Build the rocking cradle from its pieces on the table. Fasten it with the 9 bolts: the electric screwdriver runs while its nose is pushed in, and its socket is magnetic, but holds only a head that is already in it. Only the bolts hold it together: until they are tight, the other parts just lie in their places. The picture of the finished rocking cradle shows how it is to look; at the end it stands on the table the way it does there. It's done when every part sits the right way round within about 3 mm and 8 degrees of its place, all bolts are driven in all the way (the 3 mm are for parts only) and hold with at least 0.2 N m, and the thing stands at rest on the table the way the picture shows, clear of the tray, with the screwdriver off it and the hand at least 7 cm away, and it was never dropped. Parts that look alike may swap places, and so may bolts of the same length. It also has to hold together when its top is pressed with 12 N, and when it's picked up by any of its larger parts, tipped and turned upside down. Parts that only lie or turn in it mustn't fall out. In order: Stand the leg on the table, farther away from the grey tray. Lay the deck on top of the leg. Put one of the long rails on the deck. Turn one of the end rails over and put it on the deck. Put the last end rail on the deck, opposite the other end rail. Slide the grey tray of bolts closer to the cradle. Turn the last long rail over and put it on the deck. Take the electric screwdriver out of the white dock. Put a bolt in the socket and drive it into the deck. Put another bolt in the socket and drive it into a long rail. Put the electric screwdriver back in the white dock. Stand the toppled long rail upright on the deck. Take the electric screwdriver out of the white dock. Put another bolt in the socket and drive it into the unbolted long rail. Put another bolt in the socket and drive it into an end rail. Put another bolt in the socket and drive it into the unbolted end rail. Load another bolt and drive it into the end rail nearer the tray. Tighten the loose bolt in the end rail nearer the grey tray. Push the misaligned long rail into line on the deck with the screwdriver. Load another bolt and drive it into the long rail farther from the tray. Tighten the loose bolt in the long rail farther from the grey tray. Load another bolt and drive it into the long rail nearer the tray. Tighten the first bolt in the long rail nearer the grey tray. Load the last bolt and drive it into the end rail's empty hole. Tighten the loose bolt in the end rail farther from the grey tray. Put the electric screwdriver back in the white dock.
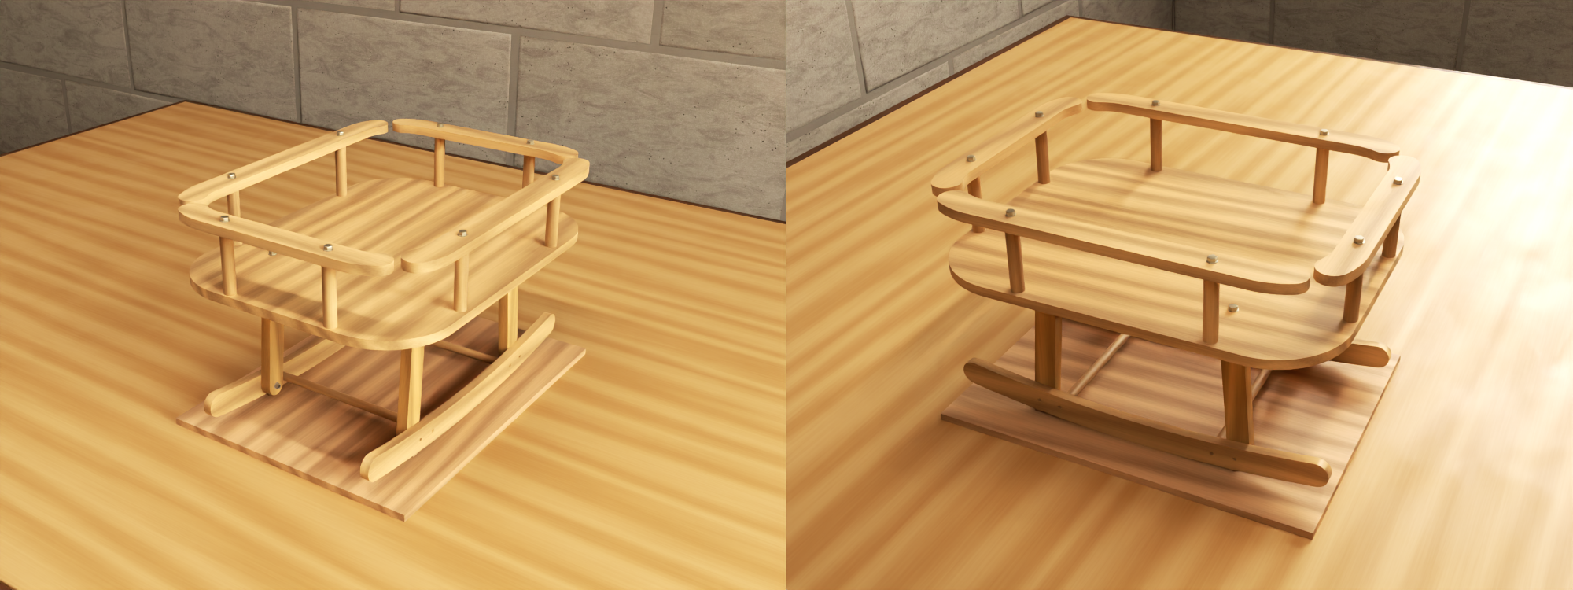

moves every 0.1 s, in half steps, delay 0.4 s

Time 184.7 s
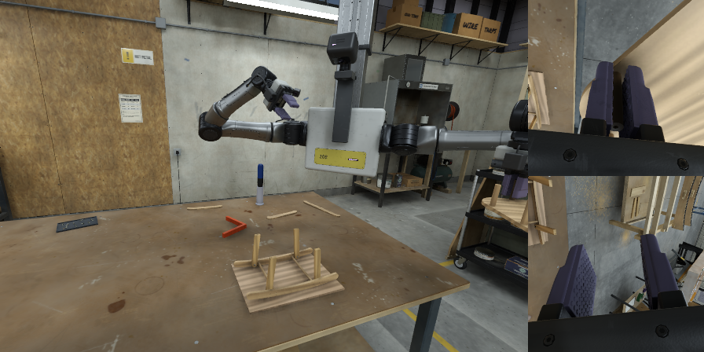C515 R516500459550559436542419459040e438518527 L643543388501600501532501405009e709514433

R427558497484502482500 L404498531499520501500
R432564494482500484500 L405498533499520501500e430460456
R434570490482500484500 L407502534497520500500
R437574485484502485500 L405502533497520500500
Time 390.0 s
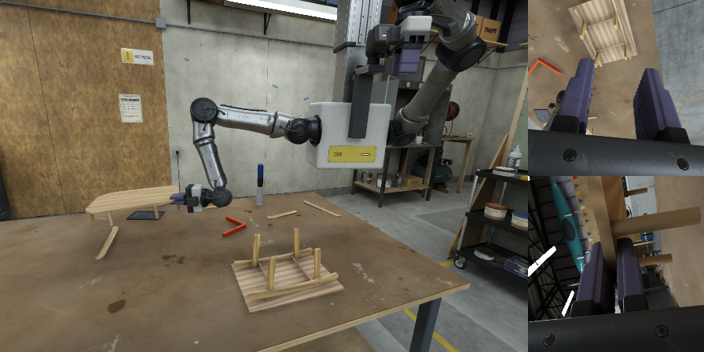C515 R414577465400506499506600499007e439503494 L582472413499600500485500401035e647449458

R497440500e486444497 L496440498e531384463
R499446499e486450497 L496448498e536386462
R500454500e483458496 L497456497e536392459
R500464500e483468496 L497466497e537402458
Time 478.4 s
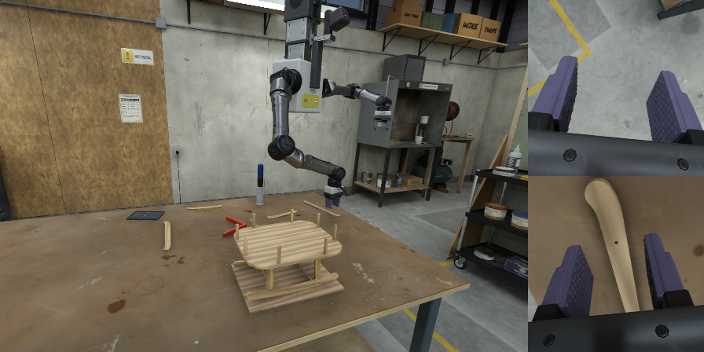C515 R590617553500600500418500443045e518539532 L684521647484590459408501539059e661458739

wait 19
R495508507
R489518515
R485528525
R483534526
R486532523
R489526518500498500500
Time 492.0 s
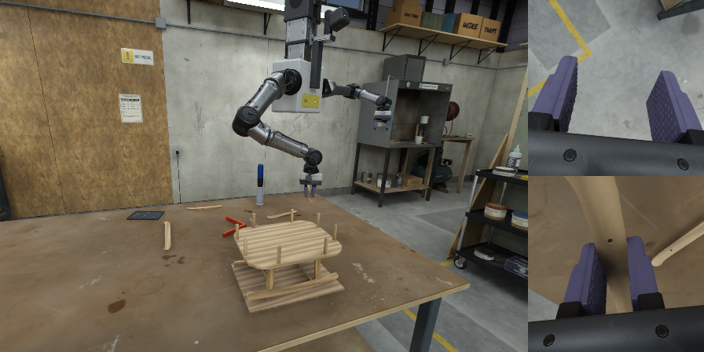C515 R549591516500600500401500513021e478510515 L684521647484590459408501538059e661458739

R438474429500528500500
R439476431500530500500
R441476430500530500500
R439478431500528500500
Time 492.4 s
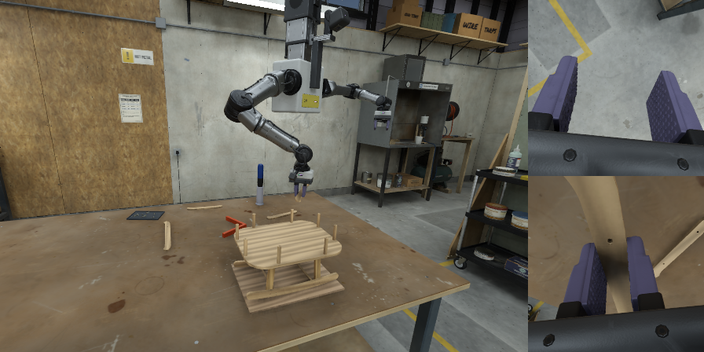C515 R536585501500600500406500534021e470495511 L684521647484590459408501538059e661458739

R438480429500528500500
R436482428499530501500
R436484428499532501500
R439484428500532500500
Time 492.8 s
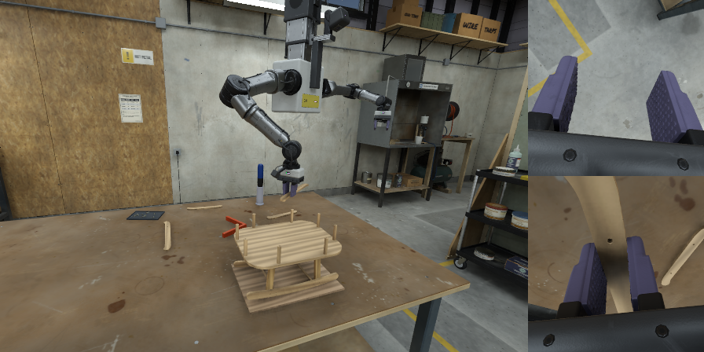C515 R525580488500600500414500551021e467481508 L684521647484590459408501538059e661458739

R441486427500532500500
R439490425500534500500
R438498427500538500500
R443506433499538501500
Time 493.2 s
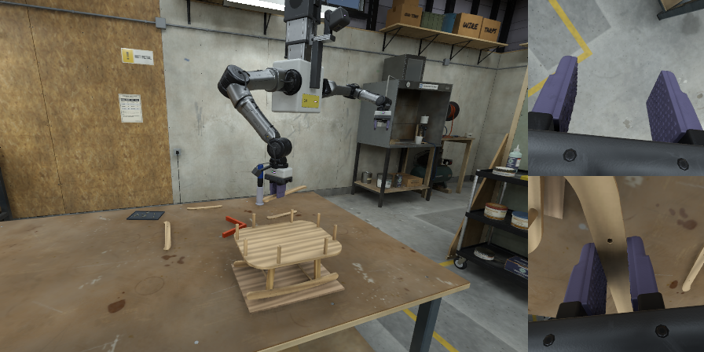C515 R509576471500600500430500571021e466472507 L684521647484590459408501538059e661458739

R461516452499534501500
R478522474500526500500
R492516488500514500500
R499506496
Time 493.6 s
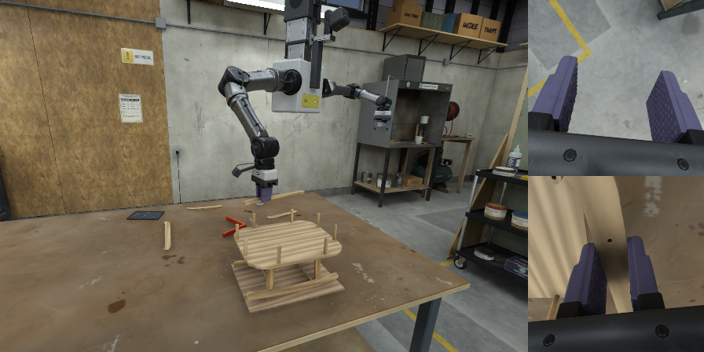C515 R496574455500600501452500588021e466473507 L684521647484590459408501539059e661458739

hold
hold
hold
hold
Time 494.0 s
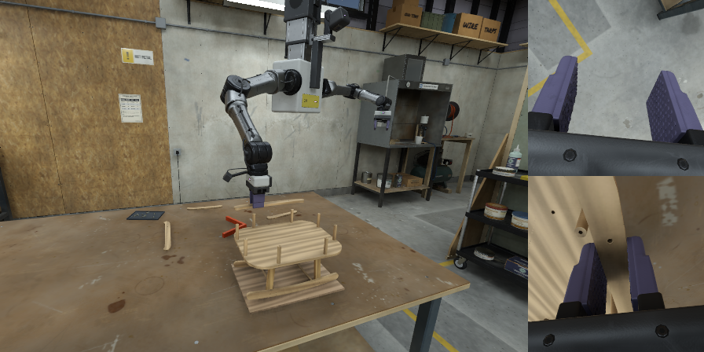C515 R492578449500600500466500594021e467481508 L684521647484590459408501538059e661458739

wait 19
R505500493
R512502484501502501500
R516504479504502502500
R515506478
R511510482
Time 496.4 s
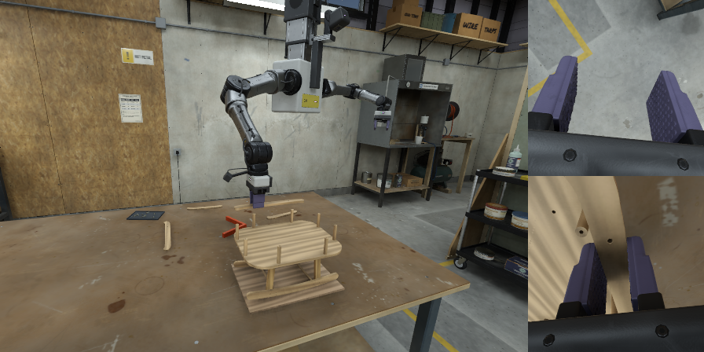C515 R492578449500600500466500594021e467481508 L684521647484590459408501539059e661458739

R506512492501500501500
R503510497
R500506500
hold
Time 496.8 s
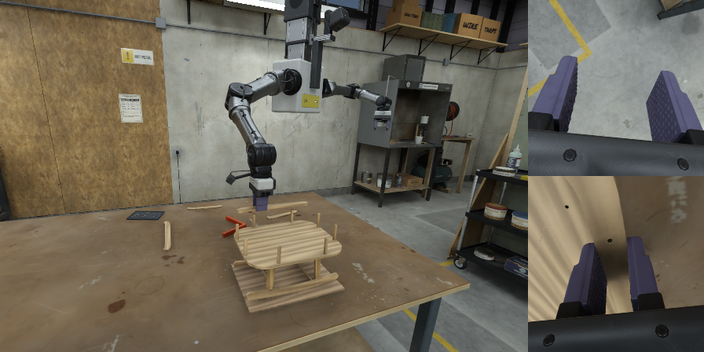C515 R495578445499600502467498594021e471487508 L684521647484590459408501538059e661458739

hold
hold
hold
hold
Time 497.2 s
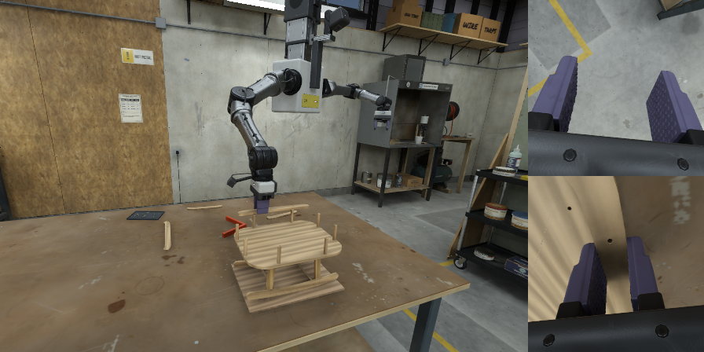C515 R495581444499600503467497594021e473491508 L684521647484590459408501539059e661458739

R499502499
R497504497
R497504497
R497504497
hold
R500502500
hold
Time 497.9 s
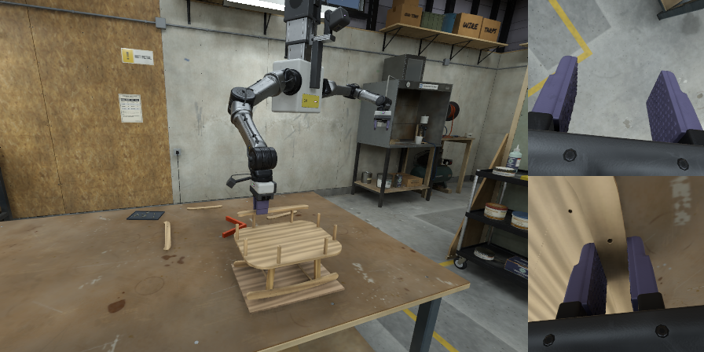C515 R495581444499600503467497594021e474491508 L684521647484590459408501539059e661458739

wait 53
R500500500500500500519
hold
hold
hold
hold
hold
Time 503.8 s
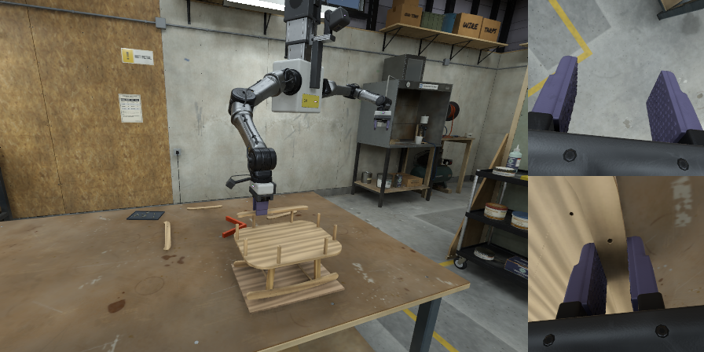C515 R495582443499600503467497594021e474492508 L684521647484590459408501539059e661458739

R500492500
R501476499
R500454497
R497434497
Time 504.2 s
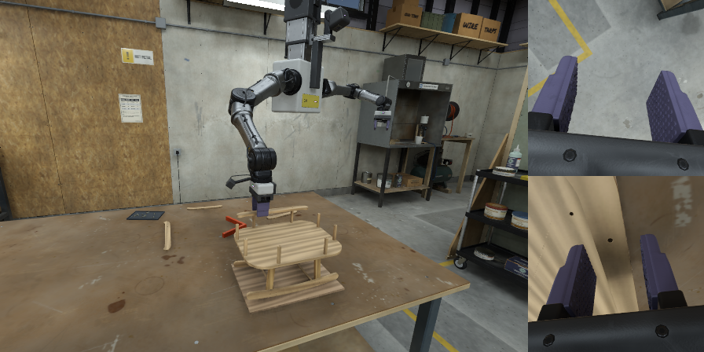C515 R495582443499600503467497594040e474492508 L684521647484590459408501539059e661458739

R499432499
R499444499
R500466500
R500484500
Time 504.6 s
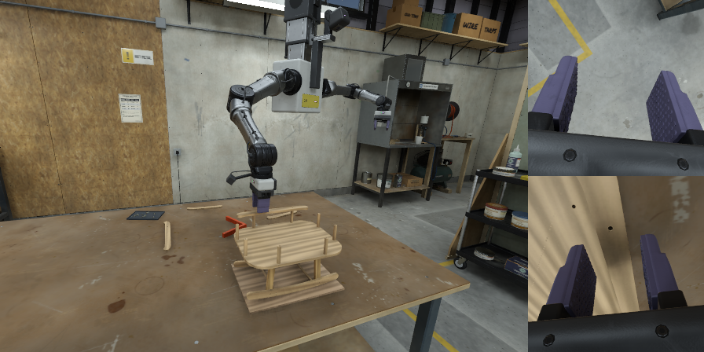C515 R495576443499600503467497594040e472488507 L684521647484590459408501539059e661458739

hold
hold
hold
hold
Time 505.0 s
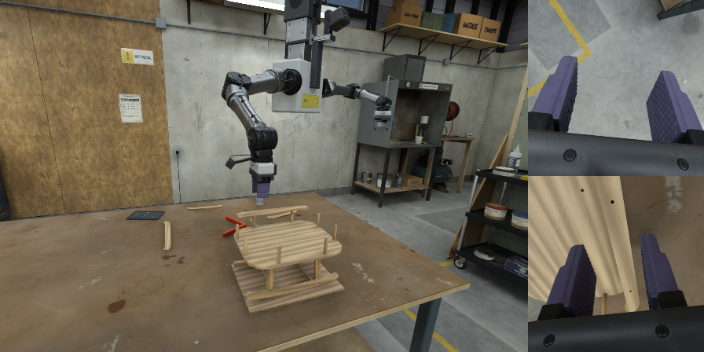C515 R495565443498600503467497594040e468477506 L684521647484590459408501538059e661458739

B501499497
B505497488
B510494475
B516490462
B521487450
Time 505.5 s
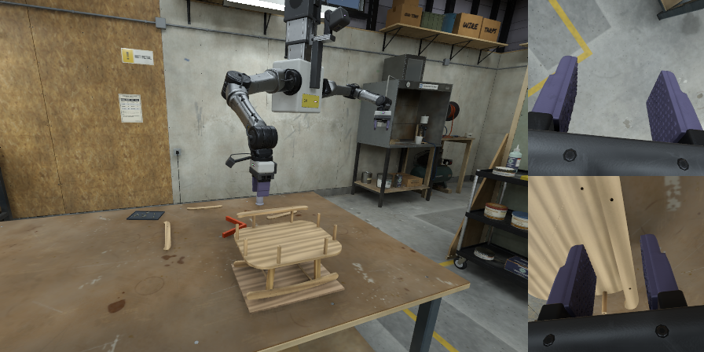C515 R495564443499600503467497594040e468477506 L684521647484590459408501539059e661458739

B526486440
B531486433
B534485428
R501500499 B536486425
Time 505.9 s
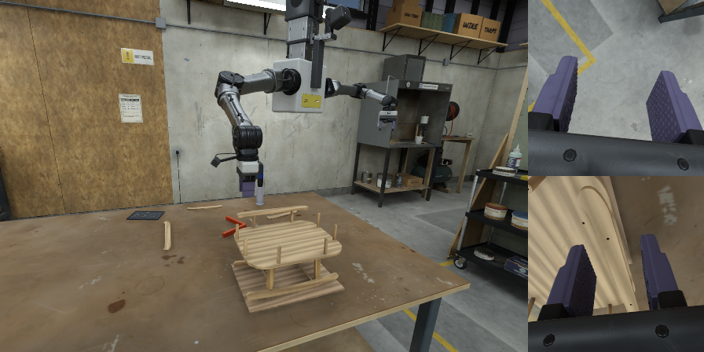C515 R480564443499600503475497597040e461477508 L686521630481590461411501546059e669458727

B537489423
B537491425
B535493429
B532496436
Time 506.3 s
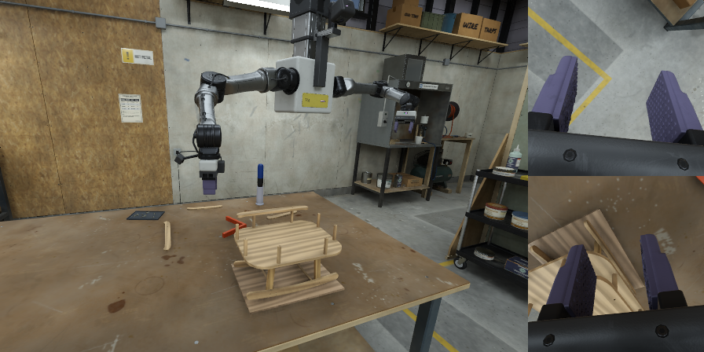C515 R449564447500600503495497600040e444477514 L688521588473590465423501563059e690458688

B527499444
B522500455
B516500467
B510500480
